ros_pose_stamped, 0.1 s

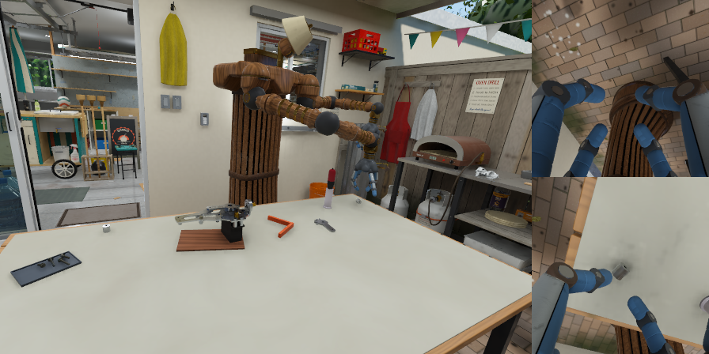R 583 196 96, -1 -1 -100, -69 -72 1, 37, tips 0 -28 178, 146 0 157, 0 28 178, -146 0 158. L 386 612 275, -14 0 -99, 99 8 -14, 61, tips 0 40 179, 41 0 179, 0 -40 179, -41 0 179. Base. Camera 1142 -1274 540, -64 71 -27, 73 68 7
right_pose: {position: {x: 0.5826, y: 0.1964, z: 0.0962}, orientation: {x: 0.928, y: -0.371, z: -0.003, w: 0.006}}
right_gripper: {position: 0.0371}
right_thumb: {thumb_x: 0.0000, thumb_y: -0.0285, thumb_z: 0.1785}
right_index: {index_x: 0.1456, index_y: 0.0001, index_z: 0.1574}
right_middle: {middle_x: -0.0001, middle_y: 0.0282, middle_z: 0.1785}
right_ring: {ring_x: -0.1458, ring_y: 0.0002, ring_z: 0.1577}
left_pose: {position: {x: 0.3855, y: 0.6117, z: 0.2747}, orientation: {x: -0.678, y: -0.732, z: 0.048, w: 0.050}}
left_gripper: {position: 0.0609}
left_thumb: {thumb_x: 0.0000, thumb_y: 0.0403, thumb_z: 0.1790}
left_index: {index_x: 0.0405, index_y: -0.0001, index_z: 0.1788}
left_middle: {middle_x: -0.0002, middle_y: -0.0402, middle_z: 0.1788}
left_ring: {ring_x: -0.0407, ring_y: 0.0002, ring_z: 0.1791}
base: {forward: 0.0000, left: 0.0000, turn_left: 0.000}

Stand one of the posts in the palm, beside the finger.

right_pose: {position: {x: 0.5828, y: 0.1956, z: 0.0692}, orientation: {x: 0.931, y: -0.364, z: -0.002, w: 0.001}}
right_gripper: {position: 0.0376}
right_thumb: {thumb_x: 0.0000, thumb_y: -0.0280, thumb_z: 0.1788}
right_index: {index_x: 0.1459, index_y: 0.0001, index_z: 0.1572}
right_middle: {middle_x: -0.0001, middle_y: 0.0283, middle_z: 0.1784}
right_ring: {ring_x: -0.1464, ring_y: 0.0003, ring_z: 0.1576}
left_pose: {position: {x: 0.3856, y: 0.6119, z: 0.2749}, orientation: {x: -0.678, y: -0.732, z: 0.048, w: 0.050}}
left_gripper: {position: 0.0605}
left_thumb: {thumb_x: 0.0000, thumb_y: 0.0402, thumb_z: 0.1790}
left_index: {index_x: 0.0411, index_y: 0.0001, index_z: 0.1780}
left_middle: {middle_x: -0.0007, middle_y: -0.0404, middle_z: 0.1782}
left_ring: {ring_x: -0.0406, ring_y: 0.0002, ring_z: 0.1791}
base: {forward: -0.0001, left: -0.0001, turn_left: 0.000}
